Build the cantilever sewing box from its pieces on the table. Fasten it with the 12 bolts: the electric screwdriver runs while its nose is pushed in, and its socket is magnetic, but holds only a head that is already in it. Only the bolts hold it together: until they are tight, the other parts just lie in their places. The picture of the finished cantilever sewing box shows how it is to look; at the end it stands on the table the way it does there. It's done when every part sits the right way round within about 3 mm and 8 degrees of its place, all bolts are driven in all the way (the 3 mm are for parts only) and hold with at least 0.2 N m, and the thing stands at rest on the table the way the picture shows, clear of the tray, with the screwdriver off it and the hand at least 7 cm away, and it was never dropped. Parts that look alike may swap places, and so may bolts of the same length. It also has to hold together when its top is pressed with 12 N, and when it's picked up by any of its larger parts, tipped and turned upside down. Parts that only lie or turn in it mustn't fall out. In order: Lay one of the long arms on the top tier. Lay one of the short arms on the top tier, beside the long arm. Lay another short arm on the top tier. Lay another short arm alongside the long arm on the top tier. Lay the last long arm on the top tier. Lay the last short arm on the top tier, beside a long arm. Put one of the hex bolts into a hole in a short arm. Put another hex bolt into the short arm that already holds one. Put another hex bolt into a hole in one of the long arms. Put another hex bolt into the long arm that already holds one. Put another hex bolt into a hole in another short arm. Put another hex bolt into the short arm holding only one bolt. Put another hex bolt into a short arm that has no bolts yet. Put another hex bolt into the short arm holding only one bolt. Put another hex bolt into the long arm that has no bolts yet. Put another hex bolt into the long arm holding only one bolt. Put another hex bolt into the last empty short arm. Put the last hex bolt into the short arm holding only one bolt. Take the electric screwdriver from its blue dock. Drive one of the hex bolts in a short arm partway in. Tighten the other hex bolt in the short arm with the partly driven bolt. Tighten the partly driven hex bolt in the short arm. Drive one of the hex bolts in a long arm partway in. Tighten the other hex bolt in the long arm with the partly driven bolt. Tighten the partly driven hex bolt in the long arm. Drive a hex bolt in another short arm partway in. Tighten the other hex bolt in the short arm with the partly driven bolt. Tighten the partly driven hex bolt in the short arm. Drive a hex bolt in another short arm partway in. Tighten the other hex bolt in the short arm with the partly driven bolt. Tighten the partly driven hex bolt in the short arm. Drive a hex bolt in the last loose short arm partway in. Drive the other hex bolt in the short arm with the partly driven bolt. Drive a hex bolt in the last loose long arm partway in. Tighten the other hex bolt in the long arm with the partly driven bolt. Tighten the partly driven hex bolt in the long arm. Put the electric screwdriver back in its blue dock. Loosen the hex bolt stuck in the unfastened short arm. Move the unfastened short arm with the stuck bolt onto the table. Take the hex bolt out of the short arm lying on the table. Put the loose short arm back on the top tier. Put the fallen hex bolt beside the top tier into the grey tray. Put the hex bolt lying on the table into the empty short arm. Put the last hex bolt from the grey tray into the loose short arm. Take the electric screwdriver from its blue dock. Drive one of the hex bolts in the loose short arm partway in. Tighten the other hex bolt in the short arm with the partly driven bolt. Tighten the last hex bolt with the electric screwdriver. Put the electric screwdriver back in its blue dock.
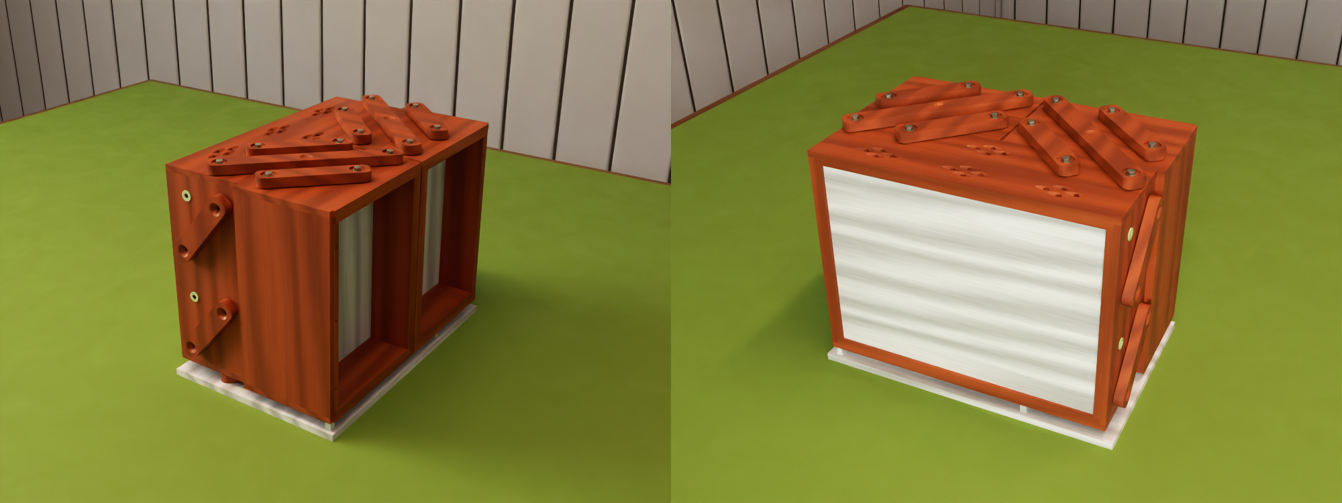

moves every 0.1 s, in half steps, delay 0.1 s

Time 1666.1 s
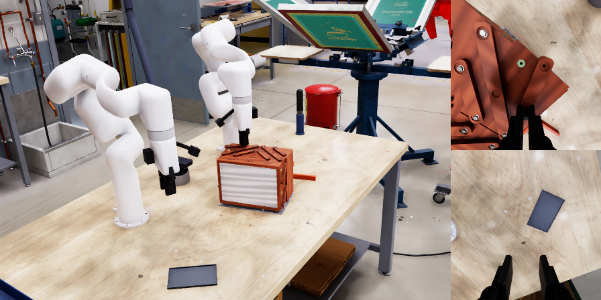C523 R446658557500600499544499410034e369591631 L504673677500600499469501595006e472590776

hold
hold
hold
hold
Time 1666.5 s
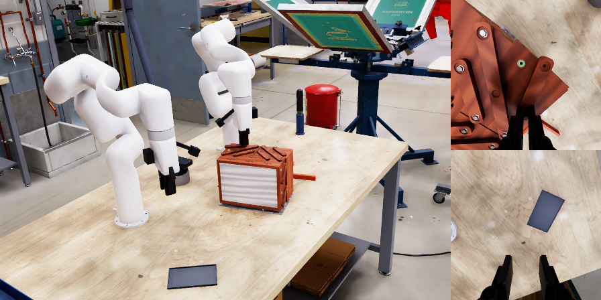C523 R446658557500600499544499410034e369591631 L504673677500600499469501595006e472590776

hold
hold
hold
hold
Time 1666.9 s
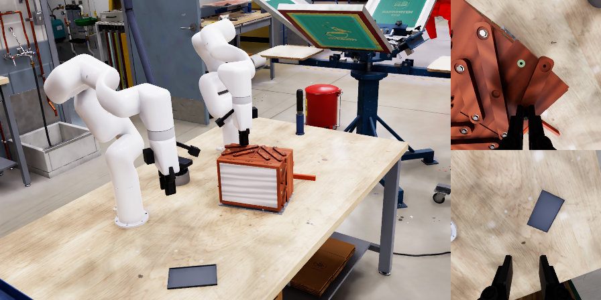C523 R446658557500600499544499410034e369591631 L504673677500600499469501595006e472590776

hold
hold
hold
hold
